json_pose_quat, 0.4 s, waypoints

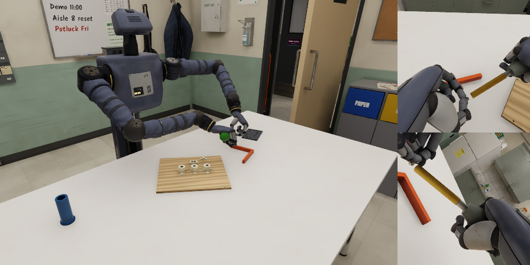R 567 191 94, 54 -3 -84, 67 62 41, 0, tips 36 62 104, 19 34 73, 6 33 73, -9 28 69, -21 28 68. L 484 310 91, 5 -60 -79, -97 -23 11, 0, tips 18 -40 106, 19 -53 108, 7 -44 67, -10 -42 60, -21 -41 54. Camera 1186 -616 624, -66 63 -41, 69 73 0
{"right": {"position": [0.567, 0.191, 0.094], "rotation": [0.259, 0.420, 0.863, 0.110], "gripper": 0.000, "thumb": [0.036, 0.062, 0.104], "index": [0.019, 0.034, 0.073], "middle": [0.006, 0.033, 0.073], "ring": [-0.009, 0.028, 0.069], "little": [-0.021, 0.028, 0.068]}, "left": {"position": [0.484, 0.310, 0.091], "rotation": [0.239, 0.754, -0.574, 0.214], "gripper": 0.000, "thumb": [0.018, -0.040, 0.106], "index": [0.019, -0.053, 0.108], "middle": [0.007, -0.044, 0.067], "ring": [-0.010, -0.042, 0.060], "little": [-0.021, -0.041, 0.054]}}

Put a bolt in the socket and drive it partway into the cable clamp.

{"right": {"position": [0.567, 0.191, 0.095], "rotation": [0.259, 0.421, 0.863, 0.109], "thumb": [0.034, 0.065, 0.102], "index": [0.021, 0.044, 0.056], "middle": [0.005, 0.045, 0.055], "ring": [-0.011, 0.044, 0.054], "little": [-0.021, 0.039, 0.044]}, "left": {"position": [0.480, 0.320, 0.088], "rotation": [0.238, 0.754, -0.574, 0.213], "thumb": [0.018, -0.042, 0.105], "index": [0.019, -0.052, 0.107], "ring": [-0.010, -0.041, 0.060], "little": [-0.021, -0.040, 0.055]}}
